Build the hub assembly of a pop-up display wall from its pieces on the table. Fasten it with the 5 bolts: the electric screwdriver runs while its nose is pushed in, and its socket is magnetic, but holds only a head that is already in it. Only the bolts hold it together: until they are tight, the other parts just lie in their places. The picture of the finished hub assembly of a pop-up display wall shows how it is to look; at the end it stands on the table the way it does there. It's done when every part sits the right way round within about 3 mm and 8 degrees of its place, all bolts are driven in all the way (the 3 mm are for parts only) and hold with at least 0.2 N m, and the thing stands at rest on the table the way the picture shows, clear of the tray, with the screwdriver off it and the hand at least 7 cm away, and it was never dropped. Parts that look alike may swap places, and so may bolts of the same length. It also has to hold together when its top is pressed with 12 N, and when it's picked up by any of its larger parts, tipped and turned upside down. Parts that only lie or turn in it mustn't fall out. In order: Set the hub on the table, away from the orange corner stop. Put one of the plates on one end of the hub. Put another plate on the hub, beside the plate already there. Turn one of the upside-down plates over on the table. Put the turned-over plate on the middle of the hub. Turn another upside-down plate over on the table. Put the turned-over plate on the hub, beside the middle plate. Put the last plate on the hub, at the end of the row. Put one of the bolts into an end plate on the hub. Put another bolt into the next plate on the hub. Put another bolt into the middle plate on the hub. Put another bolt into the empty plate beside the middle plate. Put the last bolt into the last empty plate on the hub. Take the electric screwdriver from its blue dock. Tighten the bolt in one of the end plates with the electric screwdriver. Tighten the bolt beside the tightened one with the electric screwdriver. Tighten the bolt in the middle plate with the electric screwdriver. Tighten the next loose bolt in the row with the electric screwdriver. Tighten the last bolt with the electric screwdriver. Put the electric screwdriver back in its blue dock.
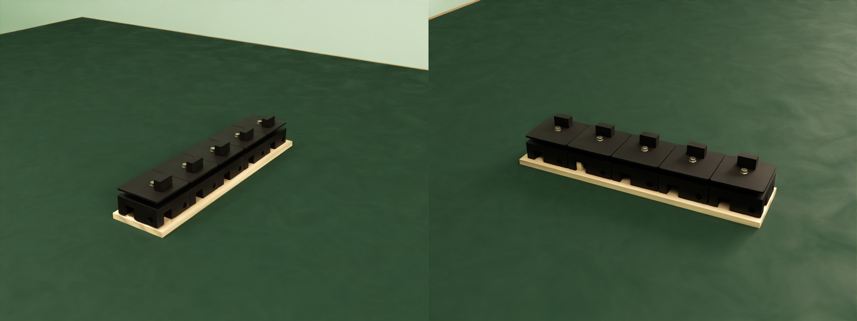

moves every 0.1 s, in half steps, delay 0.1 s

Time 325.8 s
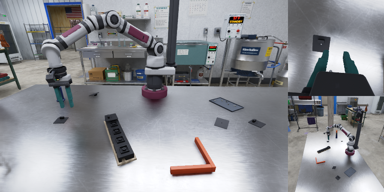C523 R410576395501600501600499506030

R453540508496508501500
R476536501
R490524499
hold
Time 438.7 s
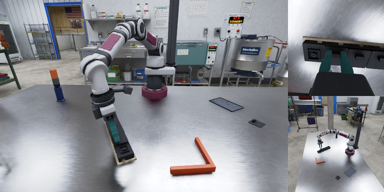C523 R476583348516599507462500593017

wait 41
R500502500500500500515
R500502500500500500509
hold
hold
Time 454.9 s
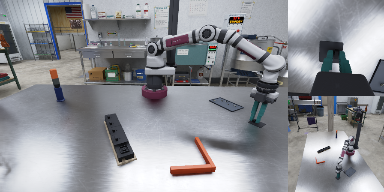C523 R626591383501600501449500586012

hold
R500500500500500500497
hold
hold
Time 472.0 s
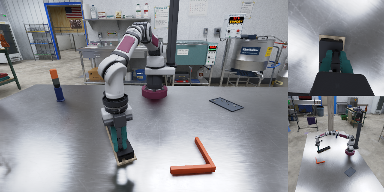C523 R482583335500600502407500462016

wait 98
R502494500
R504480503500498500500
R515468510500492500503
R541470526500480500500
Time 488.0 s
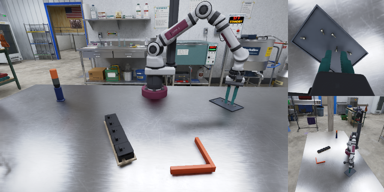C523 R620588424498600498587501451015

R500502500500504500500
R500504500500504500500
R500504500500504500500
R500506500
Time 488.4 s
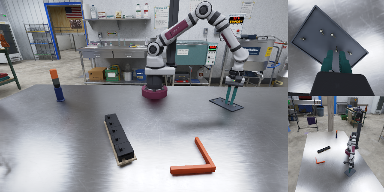C523 R620589424498600499586501449013

R500508500
R500510500
R500508500
R500506500
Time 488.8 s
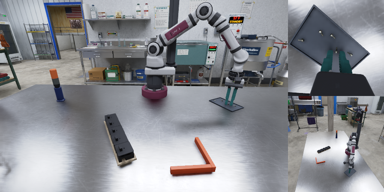C523 R620591424498600499586501448013

R500504500
R500500500
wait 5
R500500500500500500487
hold
hold
hold
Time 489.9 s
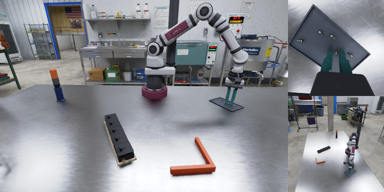C523 R620591424498600499586501448007

hold
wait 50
R498488498
R495470495500502502500
R476462481495504505500
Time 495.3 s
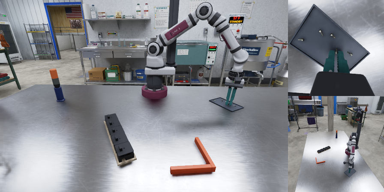C523 R620588423498600498585501448006

R451462459490506511500
R429468442486508516500
R415476432483510520500
R407480429481510522500
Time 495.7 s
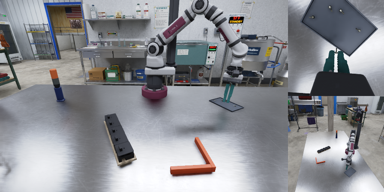C523 R609582414490599492583503444006

R403480430481510524500
R396482433480512526500
R391484439480512526500
R391484444479510523500
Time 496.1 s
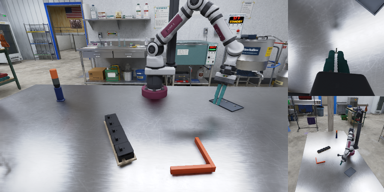C523 R588578400474595481577508437006

R392484451479510523500
R393486453478512525500
R393490453478512525500
R389490458479512523500
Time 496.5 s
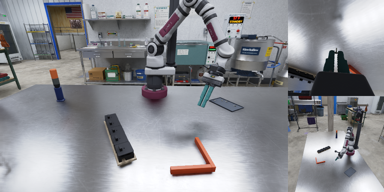C523 R565575389458586470570510429006

R388490466481512524500
R387488470480512526500
R385488472478512525500
R384490474479510523500
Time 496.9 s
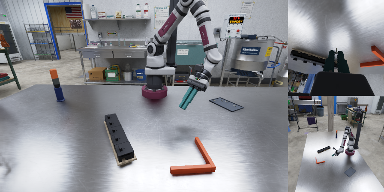C523 R541573382442573464562511422006

R384492476479510523500
R383494482479512523500
R382496490479512523500
R383498498481512524500
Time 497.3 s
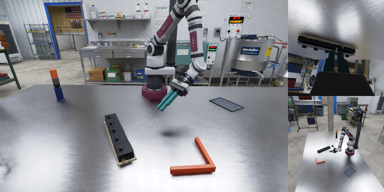C523 R516572378429557459554508416006

R387498502481510524500
R388500507481510524500
R388502509481510524500
R387502511481512522500
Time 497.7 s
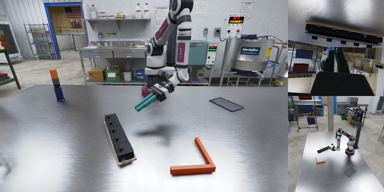C523 R489572378417537459546504411006

R389502511481512522500
R403506513485508518500
R425512514488506514500
R456522512493504509500
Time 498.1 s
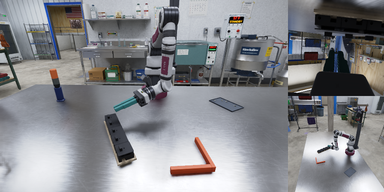C523 R470573380411523461540499408006

R481532507
R495528503
R498516502
hold
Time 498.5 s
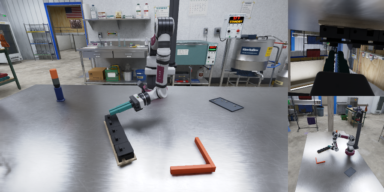C523 R466578382410519461539498408006

hold
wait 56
R500502502
R499504506
R499506508
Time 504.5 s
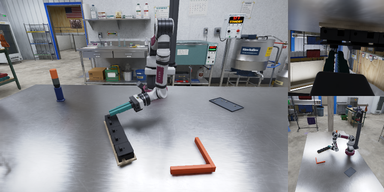C523 R466579382410520461539498408006

R499506506
R499504504
R500504502
R500504502
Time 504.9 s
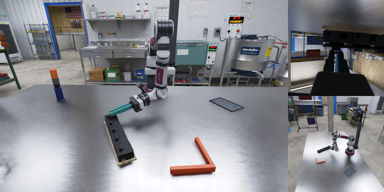C523 R466580383410520462539498408006

R500504500
R500504500
R500504500
R500504500
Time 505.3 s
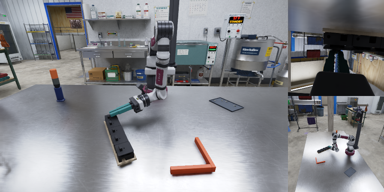C523 R466581383410520462539498408006

R498504500
hold
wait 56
R500502500
R502504500
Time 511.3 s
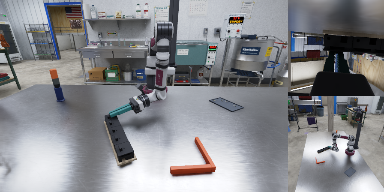C523 R465582383410520462539498408006

hold
R500502500
R500502500
R502502498
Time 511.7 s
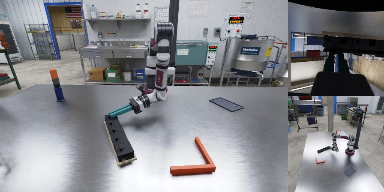C523 R466582383410520462539498408006

R502502500
hold
R500502502
hold
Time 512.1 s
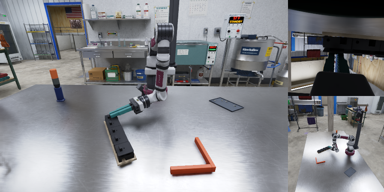C523 R466582383410519461539498408006

R498502500
hold
R500502498
hold
hold
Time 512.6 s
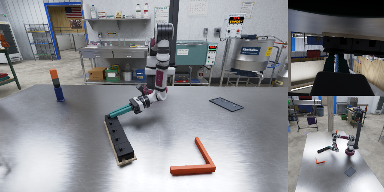C523 R466582383410519462539499408006

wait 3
R500500498500500500514
R500500498500500500509
hold
hold
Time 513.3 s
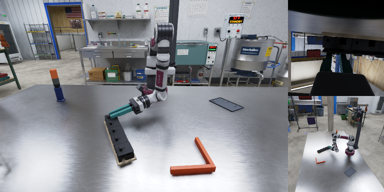C523 R466583383410519462539499408015

hold
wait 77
R504488499
R510472497502498498504
R537468493508492497500
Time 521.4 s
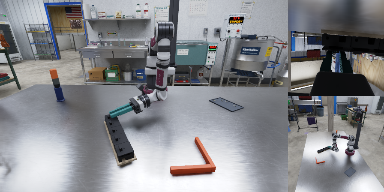C523 R467580383410520461539499408015

R569474485515484496500
R594482481521478493500
R606488480525474493500
R609494483527472494500
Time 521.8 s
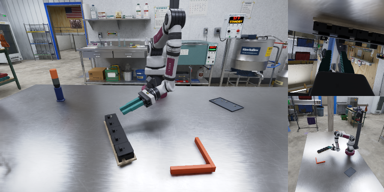C523 R485575380417530452553510416019

R609496487527472492500
R610496491527474492500
R610496493527472492500
R611496497530472490500
